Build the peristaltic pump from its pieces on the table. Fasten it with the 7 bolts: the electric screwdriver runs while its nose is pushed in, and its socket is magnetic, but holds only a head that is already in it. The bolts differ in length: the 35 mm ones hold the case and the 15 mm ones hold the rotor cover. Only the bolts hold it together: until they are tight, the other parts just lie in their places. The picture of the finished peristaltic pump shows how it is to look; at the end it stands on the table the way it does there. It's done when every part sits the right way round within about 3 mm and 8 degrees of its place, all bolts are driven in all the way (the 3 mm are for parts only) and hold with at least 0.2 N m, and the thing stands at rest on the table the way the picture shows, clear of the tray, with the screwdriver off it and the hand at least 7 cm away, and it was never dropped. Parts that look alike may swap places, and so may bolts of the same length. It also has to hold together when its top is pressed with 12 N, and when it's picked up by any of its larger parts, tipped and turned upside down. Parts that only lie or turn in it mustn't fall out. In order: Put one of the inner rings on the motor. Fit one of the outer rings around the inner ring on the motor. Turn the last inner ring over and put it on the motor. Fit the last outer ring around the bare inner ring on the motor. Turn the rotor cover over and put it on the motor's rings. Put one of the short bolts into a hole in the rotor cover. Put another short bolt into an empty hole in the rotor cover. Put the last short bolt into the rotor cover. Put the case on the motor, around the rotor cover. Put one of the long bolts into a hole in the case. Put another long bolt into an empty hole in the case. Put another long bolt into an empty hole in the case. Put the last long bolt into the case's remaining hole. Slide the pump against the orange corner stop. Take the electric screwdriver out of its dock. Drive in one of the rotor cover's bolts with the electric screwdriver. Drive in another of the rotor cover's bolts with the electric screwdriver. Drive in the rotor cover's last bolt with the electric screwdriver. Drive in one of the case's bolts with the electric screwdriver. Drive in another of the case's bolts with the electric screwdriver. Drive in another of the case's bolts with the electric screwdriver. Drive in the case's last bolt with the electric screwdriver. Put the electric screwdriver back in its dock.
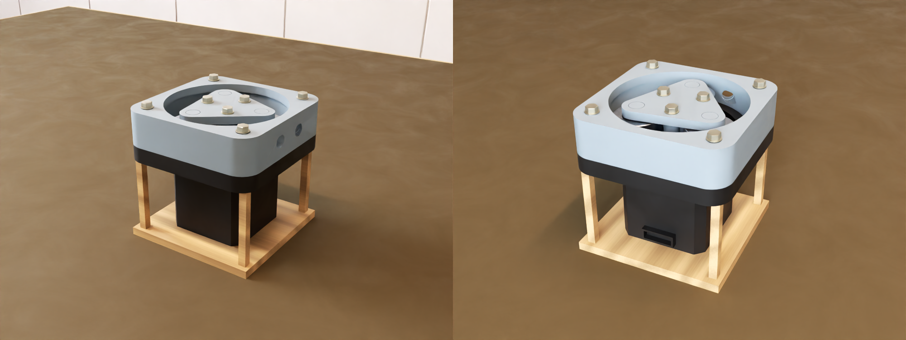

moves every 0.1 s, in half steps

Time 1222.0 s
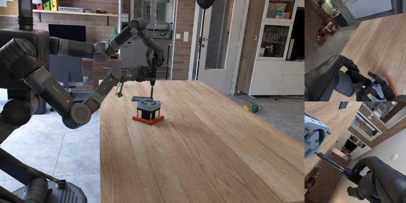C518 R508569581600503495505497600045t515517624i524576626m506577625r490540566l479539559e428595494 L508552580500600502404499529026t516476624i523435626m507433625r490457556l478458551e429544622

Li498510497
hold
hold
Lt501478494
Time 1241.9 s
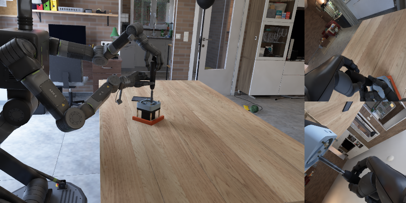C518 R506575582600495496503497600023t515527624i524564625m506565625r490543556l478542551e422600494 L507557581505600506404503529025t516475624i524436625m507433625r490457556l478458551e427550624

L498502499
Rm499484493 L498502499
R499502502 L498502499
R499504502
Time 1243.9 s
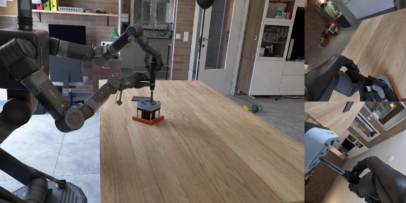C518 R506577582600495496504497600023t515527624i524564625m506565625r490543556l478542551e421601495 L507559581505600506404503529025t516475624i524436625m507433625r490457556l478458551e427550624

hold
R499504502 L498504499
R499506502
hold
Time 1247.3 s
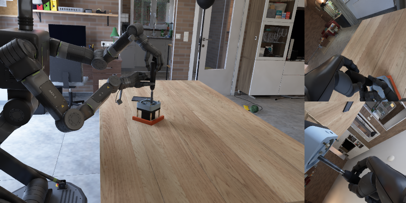C518 R506576582600496496504497600023t516526624i524564625m506565625r490543556l478542551e420602496 L507558581504600506404502529026t515475624i523435626m507432625r490457556l478458551e428554619

R497484498 L496480499
R497484498t505525492 L496480499t499476492
R498490499i498485495 L498486499
R500494500
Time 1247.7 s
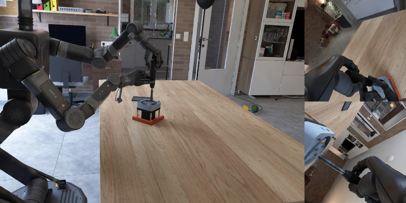C518 R506573582600496496504497600023t515527624i524564626m506565625r490543556l478542551e421601496 L507555581505600505404503529026t515475624i523435626m507432625r490457556l478458551e428553618

hold
hold
hold
Rt504525492
Lt500476492
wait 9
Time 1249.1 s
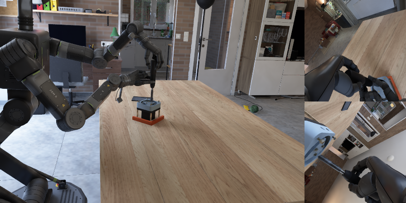C518 R506573582600496496504497600023t515527624i524564626m506565625r490543556l478542551e422601496 L507555581505600505404503529026t515475624i523435626m507432625r490457556l478458551e428553618

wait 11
Rt503525492
hold
hold
hold
hold
Lm499514494
hold
hold
hold
hold
hold
hold
hold
hold
hold
hold
Rt504524492
Lt501476493
hold
hold
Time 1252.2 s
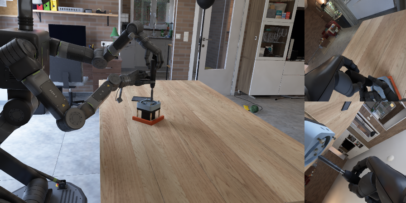C518 R506573582600496496503497600023t515527624i524564626m506565625r490543556l478542551e422601496 L507555581505600505404503529026t515475624i523436626m506432625r490457556l478458551e428553618

hold
hold
hold
hold
Rt503524492
hold
hold
hold
Lt500476492
hold
hold
hold
hold
hold
hold
hold
hold
hold
Li498511496
hold
hold
hold
Li499511497
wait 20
Ri498484494
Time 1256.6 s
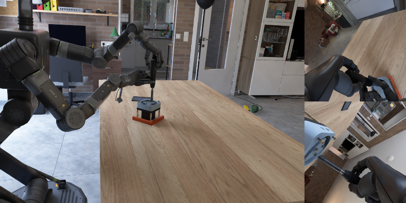C518 R506573582600496496503497600023t515527624i524564626m506565625r490543556l478542551e422601496 L507555581505600506404503529026t515475624i523436625m506433625r490457556l478458551e428553618

hold
hold
Ri497485495
hold
hold
Rt503524493
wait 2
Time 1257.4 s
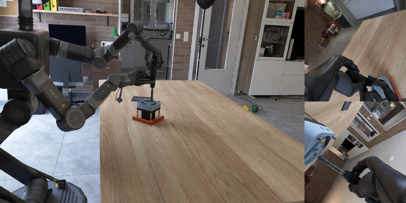C518 R506573582600496496504497600023t515526624i524564625m506565625r490543556l478542551e422601496 L507555581505600506404503529026t515475624i523436625m506433625r490457556l478458551e428553618

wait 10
Rt504527491i498484494m500488495 Lt500474491i498512496m500514494
R496496499t505533487i497481492m500485493 L497492501t501468488i498515495m500517493e498494506
R497494501 L497490501498502499500t501467487i498516494m499517492
R501490503498500499500t504534487 L501488503e498486513
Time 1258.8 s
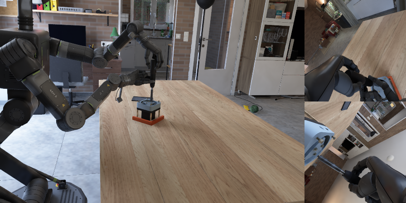C518 R506573582600496496504497600023t515527624i523563625m507565625r490543556l478542551e422601496 L507555581505600505404503529025t516475624i524436625m506432625r490457556l478458551e428552619

R507490507t505533487m498484493 L505486506498500499500
R515488510498498499500 L514484512m500518492
R524490514 L523486513
R530494516 L529490515499502497500
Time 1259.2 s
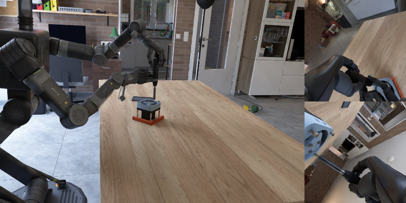C518 R510571585600495497503498600022t515527624i523564625m505564625r490543556l478542551e425598498 L511553583505600504404503529025t516475624i524436625m507433625r490457556l478458551e429548620

R532498517 L531492514m499517492
R525500513 L526496511
R517502507 L519496508
R508502503 L509498504
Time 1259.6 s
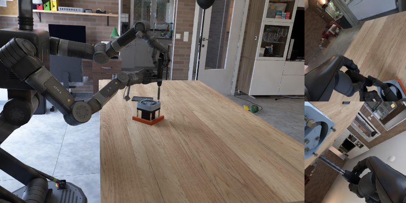C518 R516572587600495496503498600023t515527624i523564625m505564625r490543556l478542551e427595501 L516553586505600504404504529025t516475624i524436625m507433625r490457556l478458551e430545618

R502500501 L504498501
Rt505533487 L500496500500500500500
L498496499
hold
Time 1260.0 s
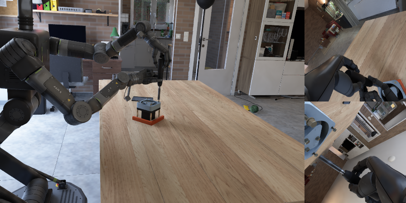C518 R516572587600495496503498600023t515527624i523564625m505564625r490543556l478542551e427595502 L517554586505600504404504529025t516475624i524436625m507433625r490457556l478458551e430545618

hold
hold
hold
hold
hold
hold
Rt504533487
hold
hold
hold
Ri498481493
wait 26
R497500498498500499500 L496496499499500497500
L496498499
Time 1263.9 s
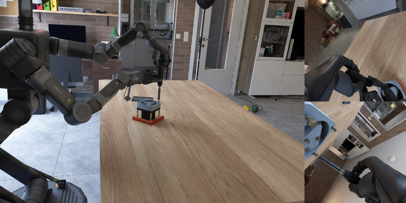C518 R516572587600495496504498600023t515527624i523564625m505564625r490543556l478542551e427595502 L517554586506600504404504529025t516475624i524436625m507433625r490457556l478458551e430545618

R497502498 L496500499499502497500
R497502498 L497500498
R497504498 L497500498
R497502498 L498500499498500499500
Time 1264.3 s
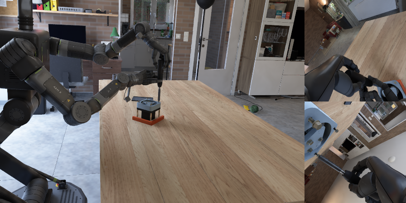C518 R516573587600495496504499600023t515527624i523564625m505565625r490543556l478542551e427596502 L517555586506600504404505529025t516475624i524436625m507433625r490457556l478458551e429547618

R499502497
L498498499
R498500499t504533487 L498498499
Lt501467487
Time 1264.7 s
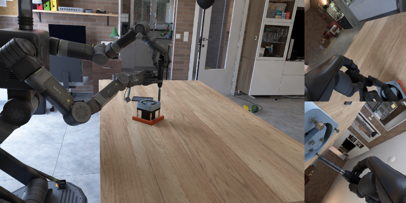C518 R516573587600495496504499600023t514527624i523564625m505565625r490543556l478542551e427596501 L517555586507600503404506529025t516475624i524436625m507433625r490457556l478458551e429547619

hold
hold
hold
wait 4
R498502499 L498500499
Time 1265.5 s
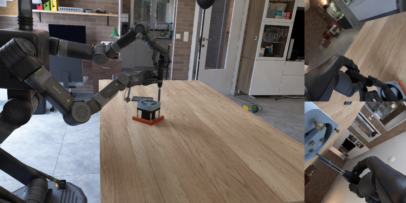C518 R516574587600495496504498600022t514527624i523564625m505565625r490543556l478542551e427596502 L517555586507600503404505529025t516475624i524436625m507432625r490457556l478458551e429547618

L498502499
R498504499 L498504499
hold
R498502499 L498504499
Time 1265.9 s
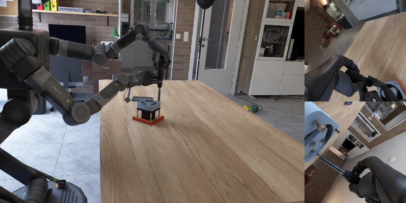C518 R516574587600495496504498600022t514527624i523564625m505565625r490543556l478542551e426596502 L517556585507600503404506529025t516474624i524436625m507432625r490457556l478458551e429547618

R498502499
R498504499
R498504499498500499500
L499504502
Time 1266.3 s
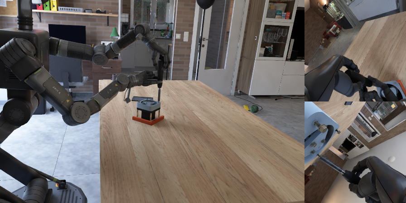C518 R516574587600494496504498600022t514527624i523563625m505565625r490543556l478542551e426596502 L517556586507600503404505529025t516474624i524436625m507432625r490457556l478458551e429548618

R498504499
L498502499m499518492
L500502500
hold
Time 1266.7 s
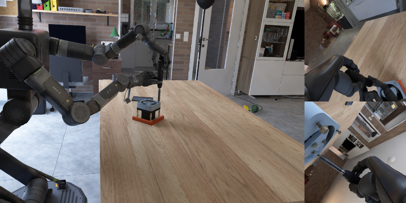C518 R516575587600494496504499600022t514527624i523564625m505565625r490543556l478542551e426596502 L517557586506600503404505529025t516474624i524436625m507432625r490457556l478458551e429548619

R497502498 L498502499
R497502498
R498504499
hold
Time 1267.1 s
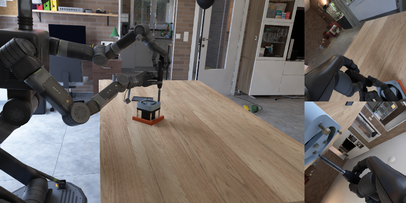C518 R516575587600494496504499600022t514527624i523564625m505565625r490543556l478542551e425597502 L517557586507600503404506529025t516474624i524436625m507432625r490457556l478458551e429548619

L500502500
R498504499 L498502499
L498502499
R497504498 L498502499
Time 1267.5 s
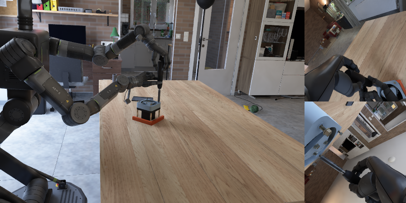C518 R516576587600494496504499600022t514527624i523564625m505565625r490543556l478542551e425597502 L517557586507600503404506529025t516474624i524436625m507432625r490457556l478458551e429548619

hold
Ri498480492 L498502499
R498504499
L500502500
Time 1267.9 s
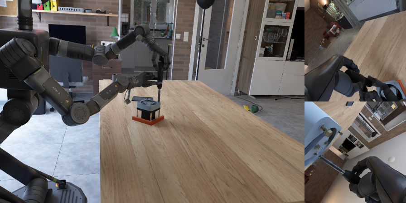C518 R516576587600494496504499600022t514527624i524564625m505565625r490543556l478542551e425597502 L517558586507600503404506529025t516474624i524436625m507432625r490457556l478458551e429549619

L500502500
R498504499 L498502499
R497504498 L498502499
R497506498 L498504499t502468487
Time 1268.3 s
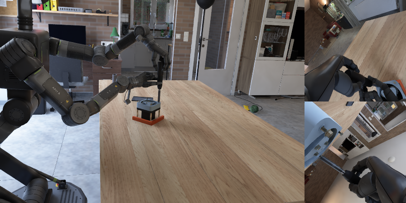C518 R516576587600494496504498600022t514527624i524564625m505565625r490543556l478542551e425597502 L517558586507600503404506529025t516474624i524436625m507432625r490457556l478458551e429549619

Rt505533487
hold
hold
Ri496480492
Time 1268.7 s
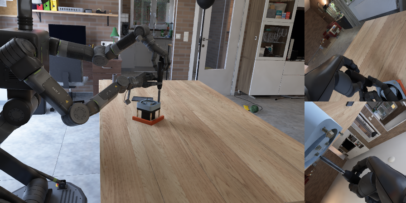C518 R516576587600494496504498600022t514527624i524564625m505565625r490543556l478542551e425597502 L517558586507600503404506529025t516474624i524436625m507432625r490457556l478458551e429549619

R498506499 L498502499
L498504499
hold
hold
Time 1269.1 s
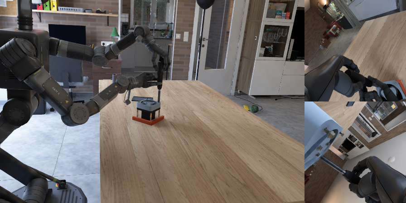C518 R516577587600494496504499600022t514527624i522564625m505565625r490543556l478542551e425597502 L517558585507600503404506529025t516474624i524436625m507432625r490457556l478458551e429549619

R498504499
hold
R498504499 L498504499
R497506498
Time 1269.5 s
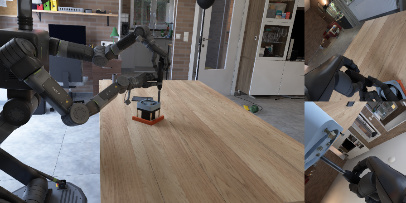C518 R516577587600494496504499600022t514527624i522564625m505565625r490543556l478542551e425597502 L517559585507600503404506529025t516474624i524436625m507432625r490457556l478458551e429549619

hold
hold
L500504500m499517493
R498506499
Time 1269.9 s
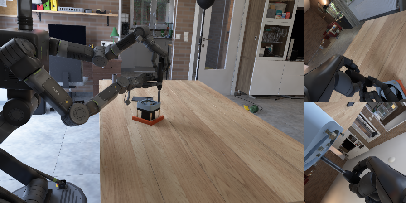C518 R516577587600494497503499600022t514526624i522563625m505564624r490543556l478542551e424597502 L517559585507600503404506529025t519474624i524436625m507433624r490457556l478458551e429549619

Ri498481493 Lt498468488
Rt505535486i499482493m500487494 Lt497468488
Rm500486494
Ri498481493
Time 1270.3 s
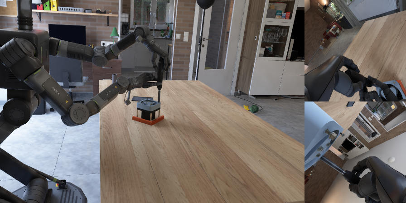C518 R516577587600494497503499600022t514526624i524563625m505564625r490543556l478542551e425597502 L517559585507600503404506529025t517474624i524436625m507433624r490457556l478458551e429549619

Rt505534487
hold
Rm500485493 L498506499t499467487
hold
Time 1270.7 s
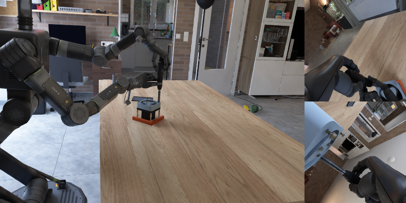C518 R516577587600494496503499600022t514527624i523563625m505564625r490543556l478542551e424597502 L517559585507600503404506529025t517474624i524436625m507433624r490457556l478458551e429550619

L499504502
hold
Rt506533487
L498504499
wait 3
Li497515495e504534449
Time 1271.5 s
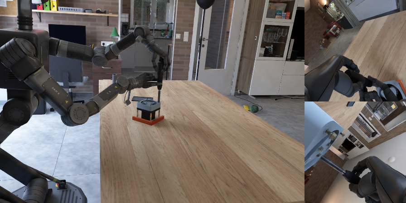C518 R516577587600494496504499600022t514527624i523564625m505564625r490543556l478542551e424597502 L517559585507600503404506529025t516474624i524436625m507432625r490457556l478458551e429550619

hold
Rt505530489i498482493m500486494 Lt499470489i497514495m499516493
R498504499t505529490 L499500502t499472490i498513496m499515494
R498500499t505527491i499483494m500487495 L499496502t499473491i498512496
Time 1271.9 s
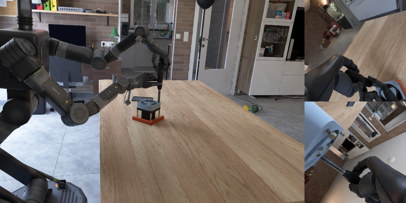C518 R516577587600494496504499600022t514527624i522564625m506565625r490543556l478542551e424597503 L517559585507600503404506529025t516474624i523436625m507432625r490457556l478458551e429553612

R498496499t505526491 L499492502t498474491m499514494
R497492498i498484494 L498488499t498475492
R498490496t504525492m500488495 L498486496i498511497m499514495
R498488496 L498484496e502486508
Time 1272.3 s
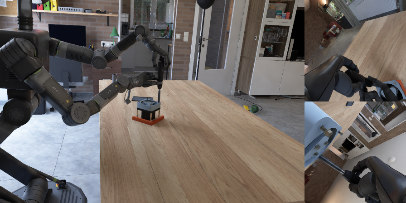C518 R516576587600494496504499600023t514527624i523564625m506565625r490543556l478542551e425597502 L517558586506600503404505529026t515475624i523436625m507432625r490457556l478458551e429552612

R497486498 L498482499t499475492
R497484498 L497480501t499476492m500514494
R495488497i499485495 L496484499
R497492498t504524493 L496490499
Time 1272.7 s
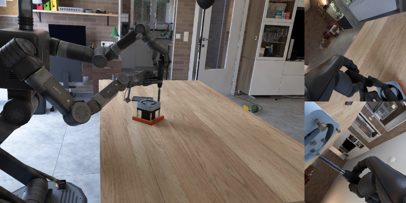C518 R516574587600494496504499600023t514527624i523564625m507565625r490543556l478542551e426596501 L517555585507600503404506529026t515475624i523436625m507432625r490457556l478458551e430550613

hold
hold
Rt504524492
hold
L497494498
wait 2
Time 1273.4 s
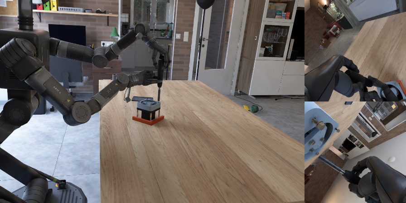C518 R516573587600494496504499600023t515527624i524564625m507565625r490543556l478542551e427596501 L517555585507600503404506529026t515475624i523436625m507432625r490457556l478458551e430550614

hold
Li499510497
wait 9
Rt505524493
hold
hold
hold
hold
L497494501t499476493
hold
hold
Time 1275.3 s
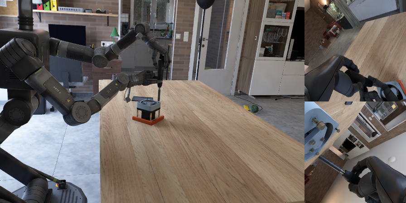C518 R516573587600494496504499600023t515526624i524563625m507565625r490543556l478542551e427596501 L517555585507600503404506529026t515475624i523436625m507432625r490457556l478458551e430550614

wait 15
Lt500476492
hold
hold
Rt505525492
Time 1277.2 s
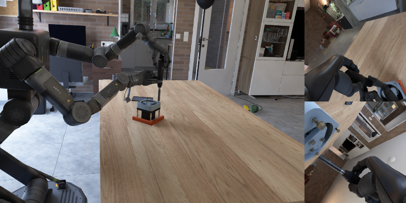C518 R516573587600494496504499600023t515526624i524563625m507565625r490543556l478542551e427596501 L517555585507600503404506529026t516475624i523436625m507432625r490457556l478458551e430550614

hold
hold
hold
hold
hold
hold
hold
hold
hold
hold
hold
hold
Lt499476492
hold
hold
Rm499488494
Rt506525492
hold
Rm499488495
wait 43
Rt505525492
hold
hold
hold
hold
hold
hold
hold
hold
hold
hold
hold
hold
hold
hold
hold
hold
hold
hold
hold
hold
hold
Rt506525492 Li499509497
hold
hold
Lm499515493
hold
Rt506529490i497483494m499487494 Lt500472490i498512496m499517492
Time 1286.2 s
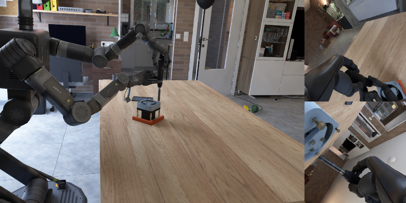C518 R516573587600494496504499600023t515526624i524563625m506565625r490543556l478542551e427596501 L517555585507600503404506529026t516475624i524436625m507432625r490457556l478458551e430550614

R497494498t506533487i497481493m499485493 L497492498t500468488i498514496m499518492
R495492497503498499500m499484493 L496488495503502499500m499519491
R492490490t507533487 L494486488t500467487
R488490482503500499500i497480492 L489486480503500499500e501492498
